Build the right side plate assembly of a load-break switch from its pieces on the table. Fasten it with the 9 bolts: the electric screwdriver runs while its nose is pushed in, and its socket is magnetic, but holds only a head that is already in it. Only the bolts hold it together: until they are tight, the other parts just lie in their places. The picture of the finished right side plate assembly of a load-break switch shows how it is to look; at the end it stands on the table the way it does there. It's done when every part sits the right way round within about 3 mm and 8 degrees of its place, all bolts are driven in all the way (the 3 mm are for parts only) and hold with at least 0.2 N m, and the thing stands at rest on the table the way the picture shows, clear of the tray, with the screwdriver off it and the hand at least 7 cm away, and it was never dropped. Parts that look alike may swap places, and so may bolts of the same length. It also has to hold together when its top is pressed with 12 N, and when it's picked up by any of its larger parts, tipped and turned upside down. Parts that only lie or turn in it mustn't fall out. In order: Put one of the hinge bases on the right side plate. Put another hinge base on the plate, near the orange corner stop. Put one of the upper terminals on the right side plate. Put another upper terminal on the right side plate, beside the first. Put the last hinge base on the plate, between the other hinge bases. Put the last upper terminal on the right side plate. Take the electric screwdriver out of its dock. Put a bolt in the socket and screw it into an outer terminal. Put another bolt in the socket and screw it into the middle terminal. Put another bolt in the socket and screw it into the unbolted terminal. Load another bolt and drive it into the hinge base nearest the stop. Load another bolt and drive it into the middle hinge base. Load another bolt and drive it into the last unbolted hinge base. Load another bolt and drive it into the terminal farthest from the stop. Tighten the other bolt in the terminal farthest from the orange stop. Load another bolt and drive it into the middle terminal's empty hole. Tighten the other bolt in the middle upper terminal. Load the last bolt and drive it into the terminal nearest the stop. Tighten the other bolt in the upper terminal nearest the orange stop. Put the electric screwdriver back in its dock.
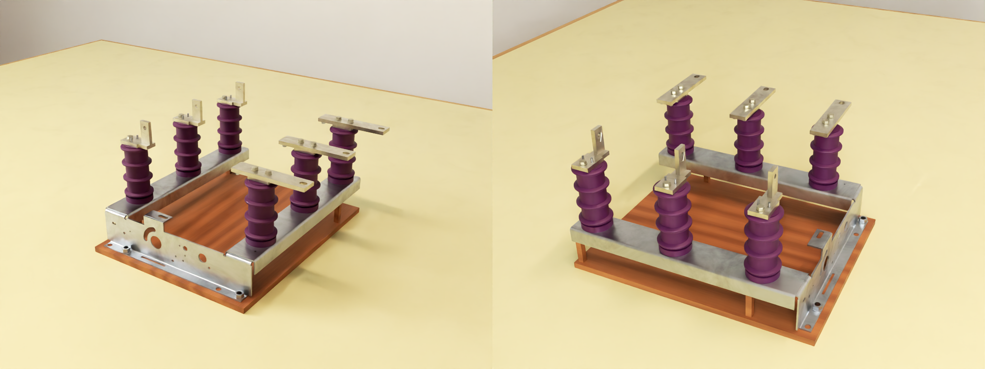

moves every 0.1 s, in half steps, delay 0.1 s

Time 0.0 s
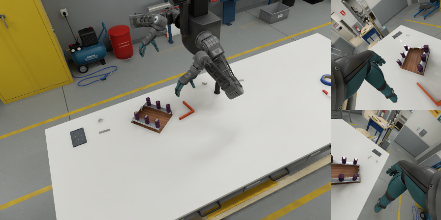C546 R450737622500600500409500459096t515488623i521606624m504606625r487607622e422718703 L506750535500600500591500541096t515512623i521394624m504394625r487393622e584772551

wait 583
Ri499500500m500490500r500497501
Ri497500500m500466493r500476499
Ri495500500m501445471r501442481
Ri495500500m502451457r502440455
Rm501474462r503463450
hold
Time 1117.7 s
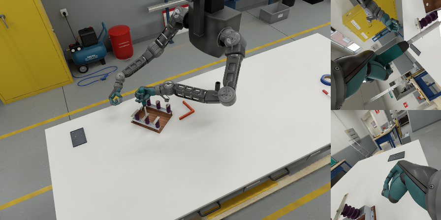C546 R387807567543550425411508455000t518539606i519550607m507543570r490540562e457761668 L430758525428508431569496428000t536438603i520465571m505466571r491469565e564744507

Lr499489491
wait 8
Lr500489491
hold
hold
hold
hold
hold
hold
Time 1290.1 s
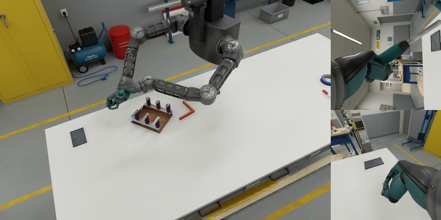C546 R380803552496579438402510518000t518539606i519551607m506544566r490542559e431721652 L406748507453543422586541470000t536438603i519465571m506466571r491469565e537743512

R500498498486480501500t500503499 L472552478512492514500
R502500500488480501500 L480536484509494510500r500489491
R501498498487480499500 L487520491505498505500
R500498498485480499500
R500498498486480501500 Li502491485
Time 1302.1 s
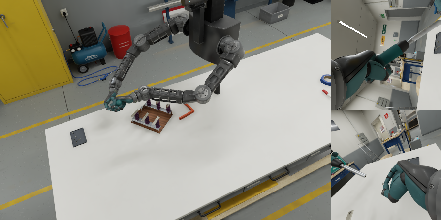C546 R383801549546546424415499447000t518539606i519552608m506544566r490542559e434739658 L398762505452543423583551477000t536438603i520465571m506466571r491469565e531751522

L482526521499504504500
L484522520m499489485
L489518515
L492510510500502500500
L495506505r499490490
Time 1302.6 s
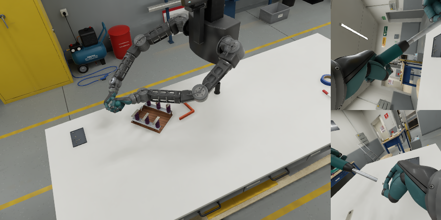C546 R383801549546546424415499447000t518539606i519552608m506544566r490542559e434739658 L394768510450540423581553475000t536438603i520465571m505466571r491469565e528754528

hold
hold
hold
Lm500489485
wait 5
Lr498489491
hold
hold
Lm501489485r499489491
hold
hold
hold
hold
Li501491486
hold
Lm500490485
Lr500489491
Ri500498499
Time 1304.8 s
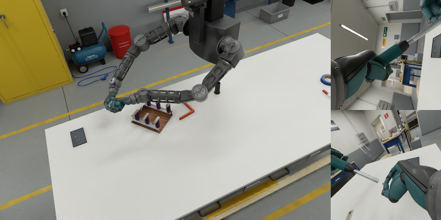C546 R383801549546546424415499447000t518539606i519552608m506544566r490542559e434739658 L394769510449540424581553474000t536438603i519465571m506466571r491469565e528754528

hold
hold
Lt499497499
hold
Lm499490485
hold
hold
Lr499490490
hold
Li502491485
hold
Lm500489485
Lr499489491
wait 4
Lm501490485
hold
hold
hold
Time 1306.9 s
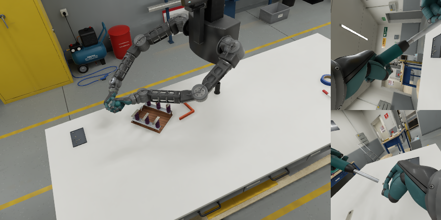C546 R383801549546546424415499447000t518539606i519552608m506544566r490542559e434739658 L394769510449540424581553474000t536437603i520465571m505466571r491469565e528754528

hold
hold
hold
Lm500490485
hold
hold
hold
hold
Lm499490485
hold
hold
hold
hold
Lr498490490
hold
hold
Lm500489485
Lr499489491
hold
hold
Lm501489485
Lr500489491
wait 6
Lm500489485
Rt500503498
hold
hold
Lm499489485
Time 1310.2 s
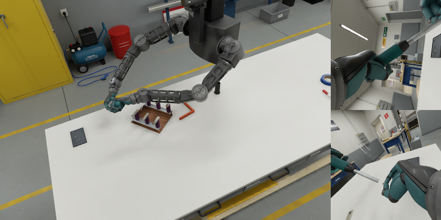C546 R383801549546546424415499447000t518539606i519552608m506544566r490542559e434739658 L394769510449540424581553474000t536437603i520465571m506466571r491469565e528754528

L499502502
L496506507500502502500r499490490
L492510510501504504500
R500498500 L492508508499506504500
L495504503
L496502501
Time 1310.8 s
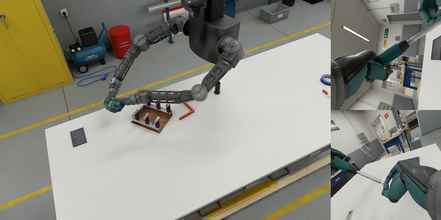C546 R383801549546546424415499447000t518539606i519552608m506544566r490542559e434739658 L392770512446538425579555472000t536437603i520465571m505466571r491469564e527755530

L499502502
L499500502m500489485
hold
hold
L499498502
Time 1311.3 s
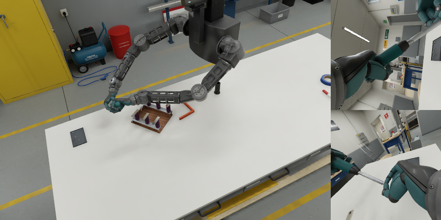C546 R383801549546546424415499447000t518539606i519552608m506544566r490542559e434739658 L392771512446538425578555471000t536437603i520465571m505466571r491469564e527755530

L497498503
L499498502r498489491e497494497
L500498502
L500500500
Lm501489485r499489491
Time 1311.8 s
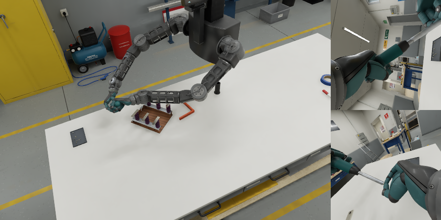C546 R383801549546546424415499447000t517539606i519552608m506544566r490542559e434739658 L392771513446538425578555471000t536437603i520465571m505466571r490469565e527754530

L498500499
L497500497
hold
L498498500
Li501492485
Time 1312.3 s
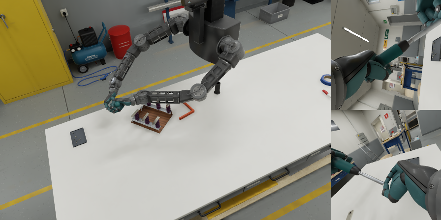C546 R383801549546546424415499447000t517539606i519552608m506544566r490542559e434739658 L391771512446538425578555471000t536437603i520465571m506466571r491469565e527754530

L500498502
Lm500489485r500489491
L500500500
hold
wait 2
Lr499490490
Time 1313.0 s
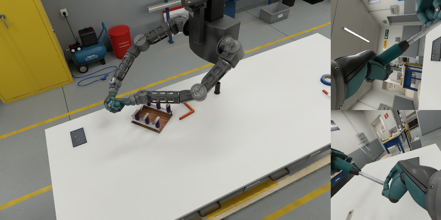C546 R383801549546546424415499447000t517539606i519552608m506544566r490542559e434739658 L392771512446538425579555471000t536437603i519465571m506466571r491469565e527754530

Li502492485
hold
Lm499489485
hold
hold
hold
hold
hold
hold
Lm500489485
hold
hold
Lr499489491
hold
hold
hold
hold
Lm501489485
hold
hold
hold
hold
hold
hold
Lm500489485
hold
hold
hold
hold
Li501491485m499489485
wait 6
Lm500489486
hold
hold
hold
hold
Rt501502499 Lm501489485
R498500500m500500501
R498502500i500498499r500500501
R497504503m500500502
R497506505t500501499 Li502491485
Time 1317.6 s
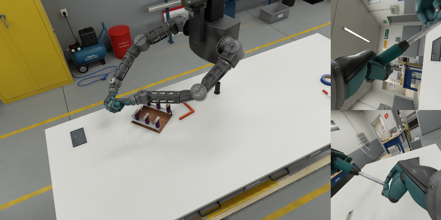C546 R383801549546546424415499447000t518539606i519552608m506544567r490542559e434739658 L392771513446538425578555471000t536437603i519465571m506466571r491469565e527754530

R496510507i500499499r500499501
R496510507m500500501 Lr499490490
R494512508r500500501
R496510507i500498499m500500501r500500501 Lm500489485
R497506505m500500501
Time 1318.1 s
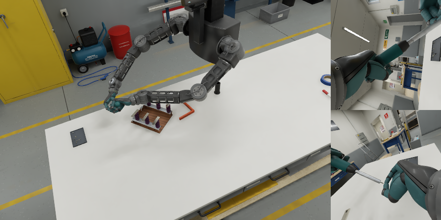C546 R382804551546546424415499447000t518540606i519552607m507544568r490541561e434741657 L392771513446538425579555471000t536437603i520465571m506466571r491469564e527754530

hold
hold
Rm500500501
Lm499489485
hold
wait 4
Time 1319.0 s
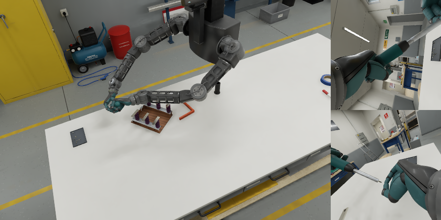C546 R382804552546546424415499447000t518539606i519551607m507543570r490541562e435741657 L392771513446538425578555471000t536437603i520465571m505466571r491469564e527754531

hold
hold
Lm500489485
hold
hold
Lr499489491
hold
Lm501490485
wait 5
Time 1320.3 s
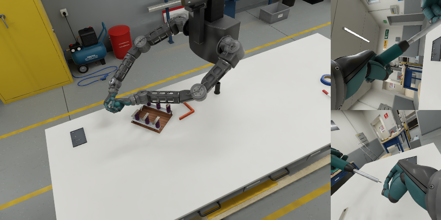C546 R382804552546546424415499447000t518539606i519551607m507543570r490541562e435741657 L392771513446538425579555471000t536437603i520465571m506466571r491469565e527754531

hold
Lm500490485
hold
hold
hold
hold
hold
hold
Lm499490485
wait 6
Lm500490485
hold
hold
hold
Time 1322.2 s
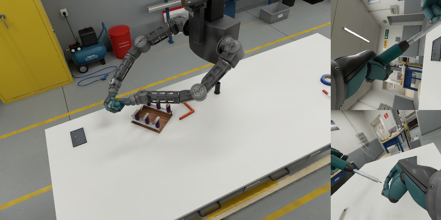C546 R382804552546546424415499447000t518539606i519551607m507543570r490541562e435741657 L392771513446538425579555471000t536437603i520465571m505466571r491469565e527754531

hold
Lm501490485
hold
hold
hold
hold
hold
hold
Lm500490485
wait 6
Lm499490485
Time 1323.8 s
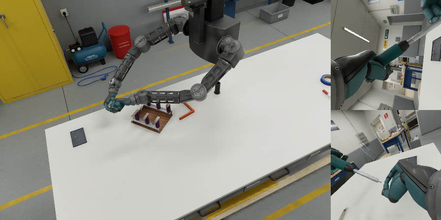C546 R382804552546546424415499447000t518539606i519551607m507543570r490541562e435741657 L392771513446538425579555471000t536437603i520465571m505466571r491469565e527754531

hold
hold
hold
Lr499490490
hold
Lm500490485
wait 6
Lm501489485
hold
hold
hold
hold
Lr500489491
hold
Lm500489485
hold
Lr499489491
hold
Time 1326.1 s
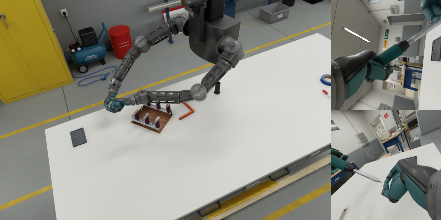C546 R382804552546546424415499447000t518539606i519551607m507543570r490541562e435741657 L392771513446538425579555471000t536437603i520465571m506466571r491469565e527754531

hold
Lm499489485
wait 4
Li501491485
Lr498490491
hold
Lm500489485
hold
R500490500 L500490500
R500474500e500476500 L500474500e500474498
R498458499e503460495 L498456500m501489485r500489490e498454500
R497448497e504452493 L498446499e499444502
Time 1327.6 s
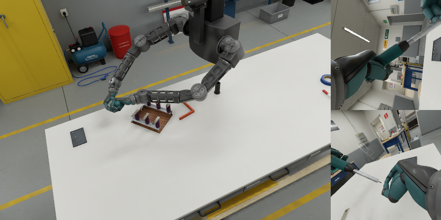C546 R382802552546546424415499447000t518539606i519551607m507543570r490541562e434739658 L392769513446538425579555471000t536437603i519465571m505466571r490469565e527753530

R500452500e503452495 L500452498e501448504
R502460501e503458497 L500460500e501454504
R500474500e505474497 L500472502e501468504
R500490500
hold
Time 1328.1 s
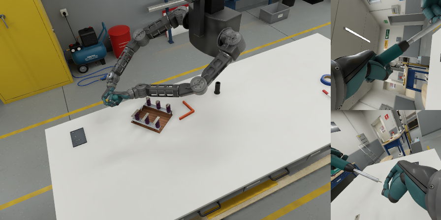C546 R381790551546546424415499447000t518539606i519551607m507543570r490541562e435728657 L391757513446537425578555471000t536437603i519465571m506466571r491469564e526740530

Li502491486m500489485
hold
hold
R500498498
hold
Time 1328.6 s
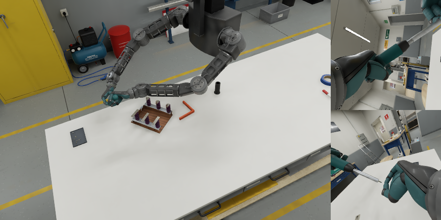C546 R382790552546546424415499447000t518539606i519551607m507543570r490541562e435728658 L392757513446538425579555471000t536437603i520465571m506466571r491469564e527740530

hold
Lr499489491
hold
Lm499489485
hold
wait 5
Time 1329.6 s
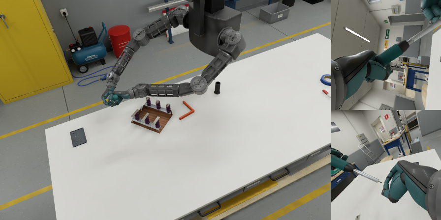C546 R382790551546546424415499447000t518539606i519551607m507543570r490541562e435727657 L392757513446538425579555471000t536437603i520465571m505466571r491469565e527740530

Li502491485m500489485
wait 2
L501496498
L505492495r498490490
L514486490500502498500
L529482491495502495500
L548480492490504492500
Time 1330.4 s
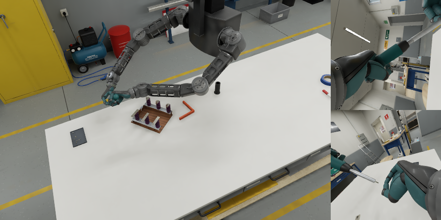C546 R381790552546546424415499447000t518539606i519551607m507543570r490541562e435727657 L394755511446537425579554470000t536437603i520465571m505466571r490469564e528740528

L565480498483508490500
L583482502478510487500m501489485r499489491
L593486508473512484500e584482430
L595486510471514484500r500489491
L593486508470514487500
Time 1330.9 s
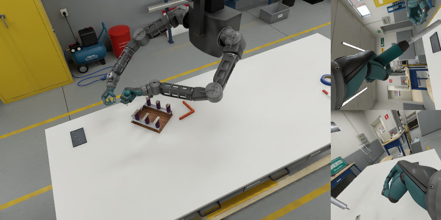C546 R382790551546546424415499447000t518539606i519551607m507543570r490541562e435727657 L415750512442527423580537453000t536437603i520465571m506466571r491469565e546740512

L588488507470514487500i501491485
L586490506470516487500e577460454
L581488505470516489500m500489485
L578490506470516489500
L567500506475514490500
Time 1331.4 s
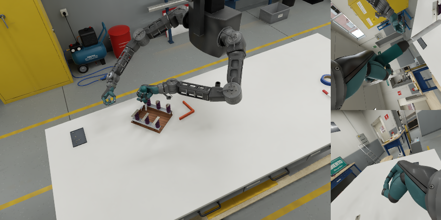C546 R382790551546546424415499447000t518539606i519551607m507543570r490541562e435727657 L438746514433512426575512434000t536437603i519465571m506466571r491469565e568731499

L552512504482512492500
L533522502488508495500
L516530500493504498500m499489485
L506528501498502499500
L502522500
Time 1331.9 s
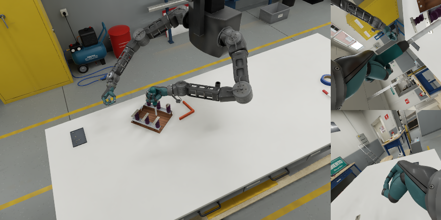C546 R382790551546546424415499447000t518539606i519551607m507543570r490541562e435727657 L448751515428505431569498428000t536437603i519465571m505466571r491469565e581728497

L500512500
Lr499490490
hold
hold
hold
hold
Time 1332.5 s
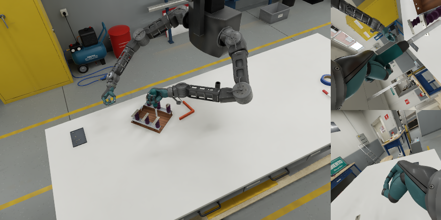C546 R382790551546546424415499447000t518539606i519551607m507543570r490541562e435727657 L448754515428505431569498428000t536437603i520465571m505466571r491469564e581730497

Lm500489486
Li502492485
hold
Lr499489491
hold
hold
hold
hold
hold
Lm501489485
hold
hold
hold
hold
Lm500489485
hold
hold
hold
Lm499489485
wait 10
Lm500490485
hold
hold
hold
hold
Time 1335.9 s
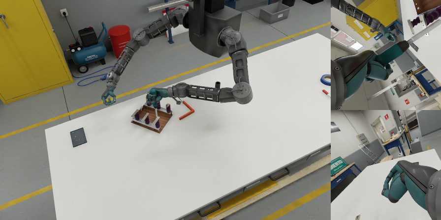C546 R382790551546546424415499447000t518539606i519551607m507543570r490541562e435727657 L448754515428505431569498428000t536437603i520465571m505466571r491469565e581730497

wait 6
Lr498490490
Lm501489485
hold
hold
hold
Li501491485r499489490
hold
Lm500489485
hold
